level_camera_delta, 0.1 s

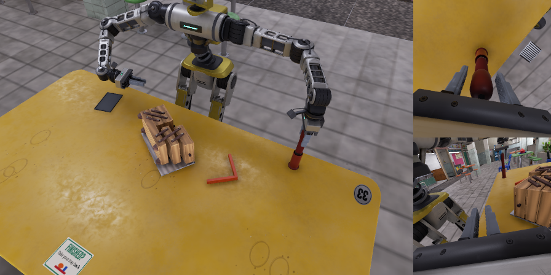R -318 847 1169, 97 11 -22, -22 0 -98, 14. L 388 826 772, -3 100 0, 14 0 99, 55. Base. Camera 1008, 0 73 68, 100 0 0

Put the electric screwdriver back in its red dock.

R500500500 L499492499 B500500500
